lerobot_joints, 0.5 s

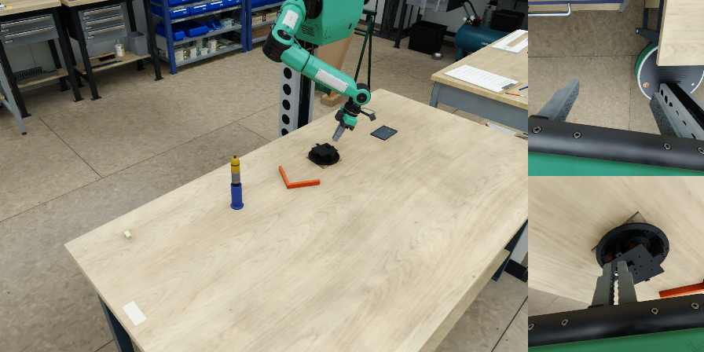R joints 79 59 -107 95 -103 85 -11, 508 -452 88, -24 -28 -93, 77 -64 -1, 6. L joints 60 103 -43 129 -73 99 19, 337 474 407, 0 0 -100, -19 -98 0, 92. Torso joints 697. Base. Camera 1376 -1686 960, -59 56 -59, 69 73 0
{"right_j1.pos": 78.9, "right_j2.pos": 59.5, "right_j3.pos": -107.4, "right_j4.pos": 95.1, "right_j5.pos": -102.7, "right_j6.pos": 85.4, "right_j7.pos": -10.8, "right_grip.pos": 6, "left_j1.pos": 59.9, "left_j2.pos": 103.4, "left_j3.pos": -42.6, "left_j4.pos": 129.4, "left_j5.pos": -73.3, "left_j6.pos": 99.3, "left_j7.pos": 19.2, "left_grip.pos": 84, "t1.pos": 697.1, "forward.pos": 0.0, "left.pos": 0.0, "turn_left.pos": 0.0}

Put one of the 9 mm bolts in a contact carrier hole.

{"right_j1.pos": 78.2, "right_j2.pos": 58.6, "right_j3.pos": -108.5, "right_j4.pos": 93.0, "right_j5.pos": -102.9, "right_j6.pos": 83.3, "right_j7.pos": -11.5, "right_grip.pos": 0, "left_j1.pos": 60.0, "left_j2.pos": 103.3, "left_j3.pos": -42.3, "left_j4.pos": 129.2, "left_j5.pos": -73.1, "left_j6.pos": 99.7, "left_j7.pos": 19.2, "left_grip.pos": 84, "t1.pos": 695.4, "forward.pos": 0.0, "left.pos": 0.0, "turn_left.pos": 0.0}
